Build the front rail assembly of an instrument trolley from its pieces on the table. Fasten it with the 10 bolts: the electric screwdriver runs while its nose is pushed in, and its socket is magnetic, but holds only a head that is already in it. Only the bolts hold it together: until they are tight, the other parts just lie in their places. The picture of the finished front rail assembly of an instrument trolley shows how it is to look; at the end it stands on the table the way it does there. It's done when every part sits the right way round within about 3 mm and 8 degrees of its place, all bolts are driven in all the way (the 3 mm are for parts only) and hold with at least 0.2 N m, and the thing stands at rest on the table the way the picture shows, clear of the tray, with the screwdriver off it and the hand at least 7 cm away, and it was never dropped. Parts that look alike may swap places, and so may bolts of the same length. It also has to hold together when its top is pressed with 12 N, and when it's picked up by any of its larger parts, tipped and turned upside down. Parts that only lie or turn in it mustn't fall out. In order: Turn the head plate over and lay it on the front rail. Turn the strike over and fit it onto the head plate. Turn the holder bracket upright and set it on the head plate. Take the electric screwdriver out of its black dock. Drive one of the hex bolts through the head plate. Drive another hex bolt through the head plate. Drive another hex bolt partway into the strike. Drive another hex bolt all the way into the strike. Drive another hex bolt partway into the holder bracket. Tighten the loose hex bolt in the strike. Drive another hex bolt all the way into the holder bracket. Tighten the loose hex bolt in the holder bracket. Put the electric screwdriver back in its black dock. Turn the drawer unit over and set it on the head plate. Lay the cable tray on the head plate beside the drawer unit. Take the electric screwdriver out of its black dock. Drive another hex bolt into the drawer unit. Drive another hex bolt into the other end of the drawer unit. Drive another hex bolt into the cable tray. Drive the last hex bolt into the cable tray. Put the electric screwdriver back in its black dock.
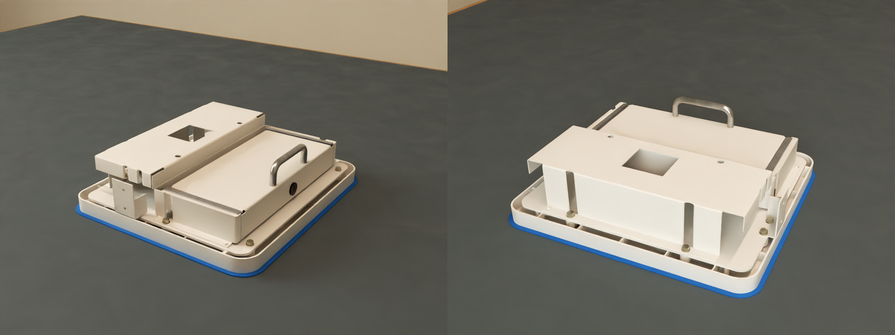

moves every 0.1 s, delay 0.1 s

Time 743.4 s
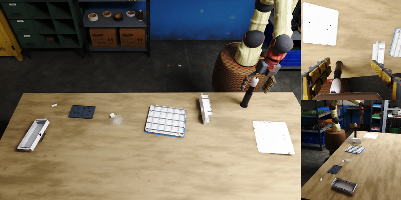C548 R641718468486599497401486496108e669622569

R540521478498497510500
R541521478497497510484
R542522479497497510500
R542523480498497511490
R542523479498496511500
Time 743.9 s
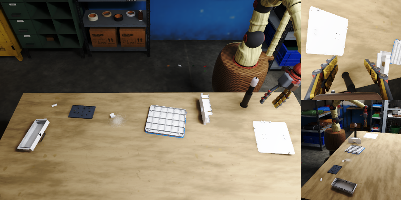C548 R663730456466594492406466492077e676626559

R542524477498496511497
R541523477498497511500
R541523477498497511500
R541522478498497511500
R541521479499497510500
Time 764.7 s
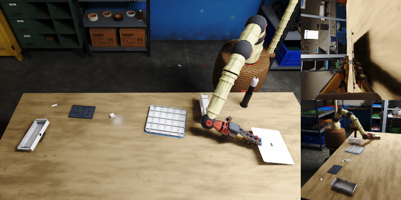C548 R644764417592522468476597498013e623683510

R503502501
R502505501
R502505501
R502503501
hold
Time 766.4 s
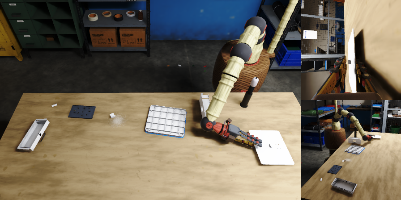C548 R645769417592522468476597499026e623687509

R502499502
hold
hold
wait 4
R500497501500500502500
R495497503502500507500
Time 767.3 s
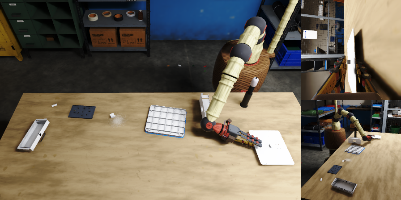C548 R645770417592522468476597499026e623687509

R489496504504500513500
R485495506506500516500
R484491507506500516500
R483482507504500511500
R485473505502500507510
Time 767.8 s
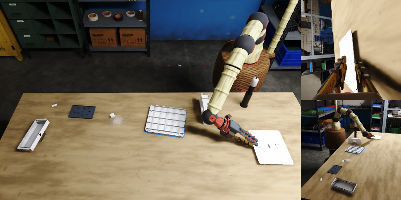C548 R639768420584545470454589506025e625677512

R494474504502499507500
R503477502502498510523
R510483500502498512500
R513488500502498513534
R514490500502498514500
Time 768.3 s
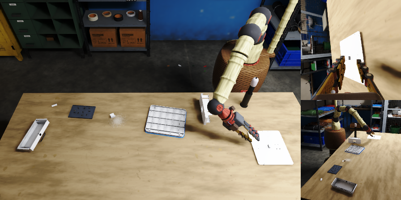C548 R638757420576560473440580508039e629663517

R516491499503497516527
R521491498504496521500
R527494497505495526500
R531496497507493530500
R531500497508493532500
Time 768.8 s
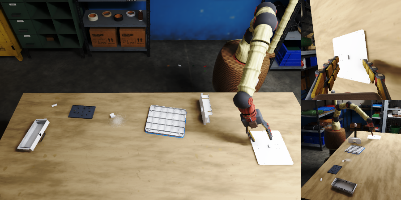C548 R649755419550585482414551507070e644649519

R531505496509493532500
R529508496508493528500
R523509497507494522500
R515506499505496515500
R507503501502499507500
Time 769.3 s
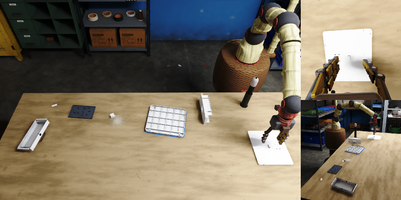C548 R662759417504600498400504499070e666646514

R501500502500500502500
hold
hold
hold
hold
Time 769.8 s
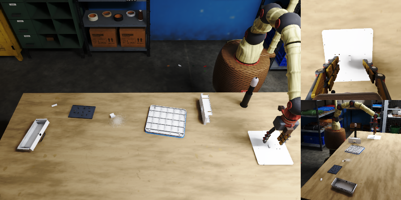C548 R663760417500600499400500499070e669646513

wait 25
R500499501500500500488
R500502501
R501505501500500500476
R501507502
R501507501500500500464
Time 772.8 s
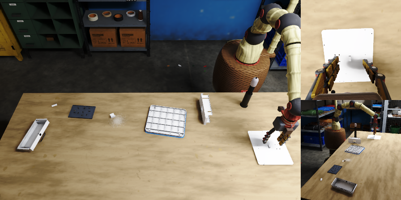C548 R664761417500600499400500499069e669647513

R501506502
R501507502499500499471
R501509502
R500511501
R501512500
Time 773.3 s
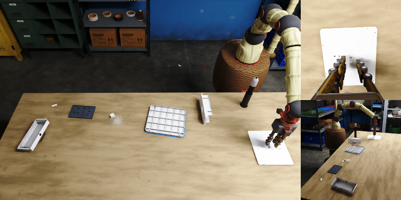C548 R664766418501600499400501499025e669649512

R501511500
R500506501
R500501502500501500500
hold
R500498501500500500500
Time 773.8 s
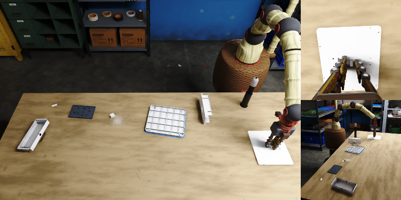C548 R665771417501600499400501499023e669651511

hold
R499500501
R499501501
R499502501
R499502501
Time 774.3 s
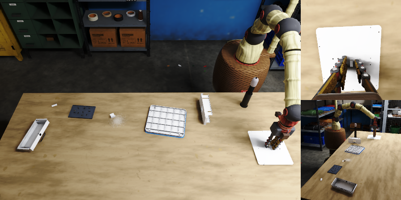C548 R665772417501600499400501499023e669651510

R499502502
R500498501
hold
hold
hold
hold
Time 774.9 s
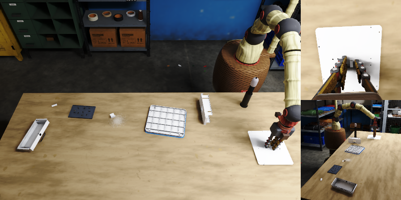C548 R665772417501600499400501499023e669652510

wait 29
R499499502500500500477
hold
hold
hold
hold
hold
hold
R500496501
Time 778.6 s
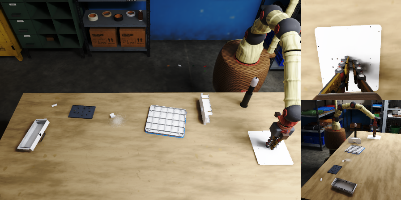C548 R665772418501600499400501499008e669652510

hold
hold
hold
hold
hold
R500496500
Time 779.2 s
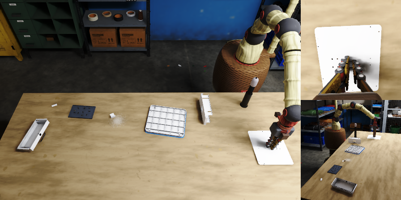C548 R665772418501600499400501499007e669652510

hold
hold
R500492501
R499484501
R499476501
R499472501
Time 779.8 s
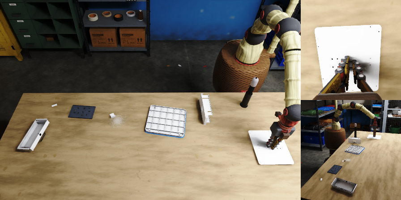C548 R665770417501600499400501499007e669651511

R499473500
R499478500
R500486500
R500492500
hold
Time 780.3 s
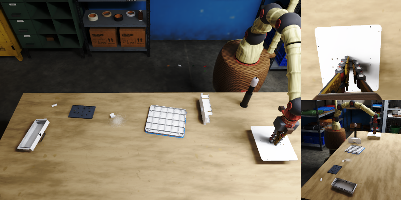C548 R665760417501600499400501499007e669646513

hold
hold
B500497500
B500487500
B500474500
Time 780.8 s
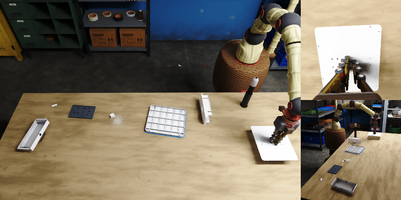C548 R664760417501600499400501499007e669646513

B500468500
B501473500
hold
hold
hold
